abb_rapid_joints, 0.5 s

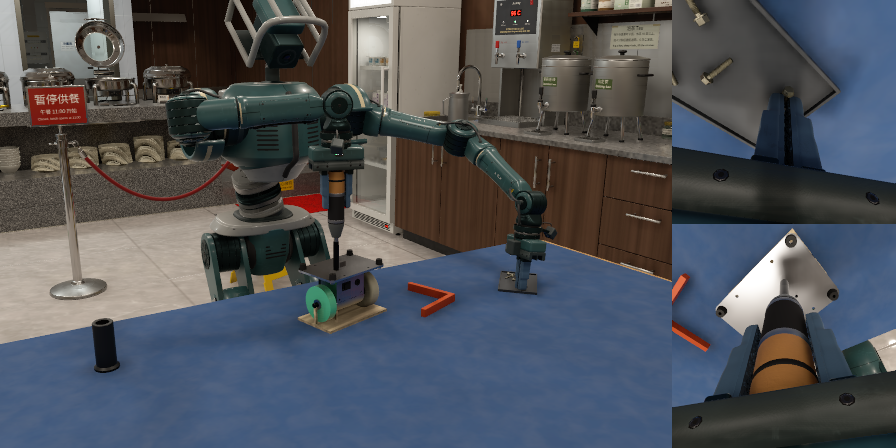R joints 100 22 -89 94 -81 94 87, 451 -50 277, 0 0 -100, -26 -97 0, 37. L joints 74 55 -103 58 -76 60 75, 518 452 17, 6 -13 -99, 97 -24 9, 3. Torso joints 399. Base. Camera 1632 -723 590, -84 48 -26, 50 87 -1
T_ROB_R: MoveAbsJ [99.5,22.1,-89.3,93.8,-81.0,93.8,86.9], vmax, fine, tool0;
T_ROB_R: g_MoveTo 37.1;
T_ROB_L: MoveAbsJ [74.0,54.9,-102.9,58.2,-76.1,59.7,75.2], vmax, fine, tool0;
T_ROB_L: g_MoveTo 2.8;
Set_torso [398.7];
Set_base [0.0,0.0,0.0];

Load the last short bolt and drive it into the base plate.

T_ROB_R: MoveAbsJ [99.0,22.2,-89.7,94.1,-81.5,93.2,87.0], vmax, fine, tool0;
T_ROB_R: g_MoveTo 31.1;
T_ROB_L: MoveAbsJ [73.9,54.8,-102.8,57.9,-75.9,59.7,75.0], vmax, fine, tool0;
T_ROB_L: g_MoveTo 3.3;
Set_base [-0.2,0.1,0.0];
